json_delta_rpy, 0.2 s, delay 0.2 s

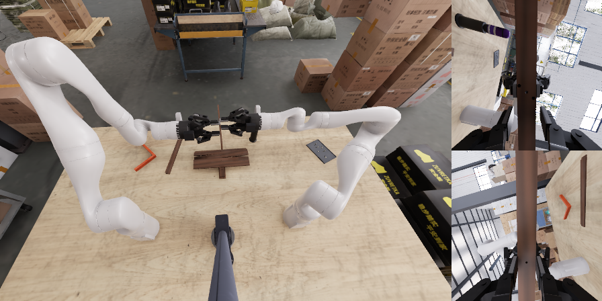R 400 -40 298, 0 100 1, -26 1 -97, 27. L 367 6 307, 0 -100 -1, 26 0 97, 42. Camera -89 -5 814, 56 -4 -83, -7 -100 0

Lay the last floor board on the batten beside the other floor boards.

{"right": {"position": {"x": 0.1, "y": -2.1, "z": -0.1}, "grip": 0.21}, "left": {"position": {"x": -0.7, "y": 5.1, "z": -0.1}, "grip": 0.47}}
